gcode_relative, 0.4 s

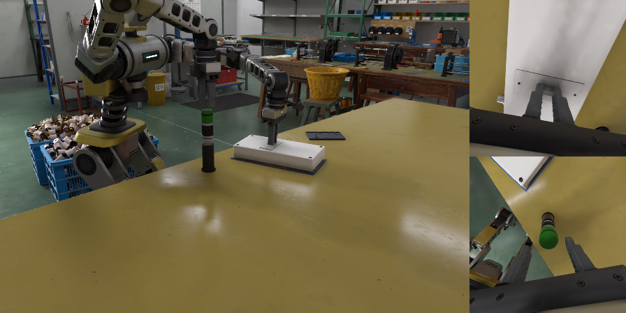R 353 -113 232, 0 0 -100, 71 -71 0, 58. L 531 52 66, -5 -1 -100, -20 -98 2, 17. Base. Camera 768 -1191 490, -27 89 -36, 96 29 0

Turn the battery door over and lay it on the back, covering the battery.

T1 G91 G1 X-0.3 Y0.0 Z0.1
T2 G91 G1 X1.3 Y-1.4 Z-1.6 A0.2 B-1.5 C0.0 S0.0
